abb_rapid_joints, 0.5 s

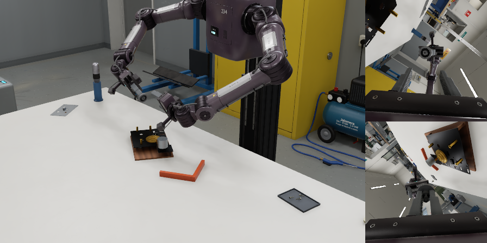R joints 68 53 -98 91 -12 45 -3, 498 -48 172, -1 97 -26, -56 -22 -80, 14. L joints 60 56 -97 90 6 55 -2, 479 70 186, 0 -100 -2, 50 -2 87, 59. Torso joints 733. Base. Camera 1288 1594 842, -47 -78 -40, -85 52 -1
T_ROB_R: MoveAbsJ [67.7,52.8,-97.6,91.1,-12.3,44.5,-3.1], vmax, fine, tool0;
T_ROB_R: g_MoveTo 14.4;
T_ROB_L: MoveAbsJ [60.0,55.8,-97.3,90.0,5.7,55.3,-1.7], vmax, fine, tool0;
T_ROB_L: g_MoveTo 59.4;
Set_torso [733.4];
Set_base [0.0,0.0,0.0];

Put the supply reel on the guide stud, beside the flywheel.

T_ROB_R: MoveAbsJ [55.7,49.2,-91.6,90.4,1.5,49.4,-4.5], vmax, fine, tool0;
T_ROB_R: g_MoveTo 0.0;
T_ROB_L: MoveAbsJ [58.8,55.2,-96.6,89.1,6.7,56.4,-1.3], vmax, fine, tool0;
Set_base [0.0,-0.1,0.0];
